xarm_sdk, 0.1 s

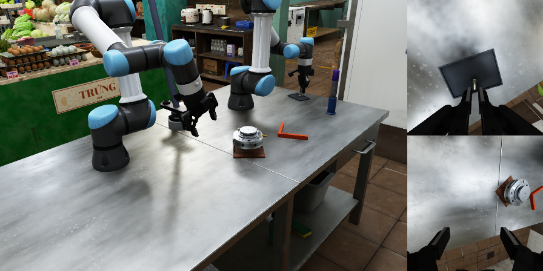R 463 -264 231, -1 34 -94, 1 94 34, 85. L 246 774 50, 0 0 -100, -78 63 0, 12. Camera 1184 -959 673, -65 62 -43, 70 71 -4
right.set_servo_cartesian([463.1, -263.9, 231.1, 160.0, -0.7, 179.7])
right.set_gripper_position(846)
left.set_servo_cartesian([245.8, 773.6, 49.8, -179.9, 0.1, -129.0])
left.set_gripper_position(116)

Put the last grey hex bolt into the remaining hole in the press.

right.set_servo_cartesian([463.1, -264.0, 231.1, 160.0, -0.7, 179.7])
left.set_servo_cartesian([245.9, 772.2, 43.8, -179.9, 0.1, -128.5])
